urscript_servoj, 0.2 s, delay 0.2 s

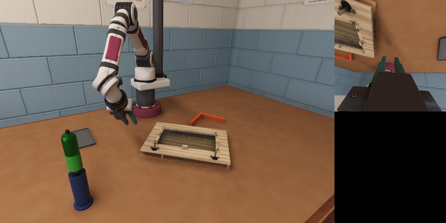R joints 39 47 90 -25 95 -35, 246 -180 92, -44 42 -80, -58 -81 -10, 24. Camera 873 -397 426, -78 48 -40, 52 86 2
servoj([0.6734, 0.8251, 1.5751, -0.4438, 1.6649, -0.6185])
rq_move(178)

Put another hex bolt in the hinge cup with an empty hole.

servoj([0.5905, 0.8601, 1.5362, -0.8339, 1.6524, -0.7281])
